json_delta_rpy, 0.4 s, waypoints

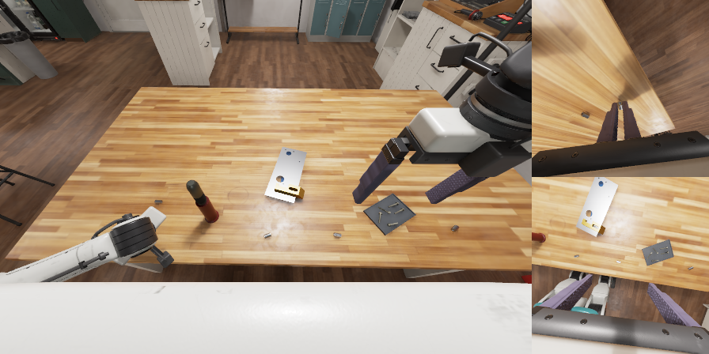R 300 -240 292, 1 0 -100, 0 -100 0, 128. L 315 384 33, 28 54 -80, -89 46 0, 11. Base. Head 0 55. Camera 142 0 576, 57 0 -82, 0 -100 0

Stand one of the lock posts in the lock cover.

{"right": {"rotation": {"roll": 0.2, "pitch": 0.1, "yaw": -0.1}}, "left": {"position": {"x": 0.6, "y": 0.0, "z": -7.9}, "rotation": {"roll": 4.4, "pitch": -2.1, "yaw": -3.5}, "grip": 0.00}}
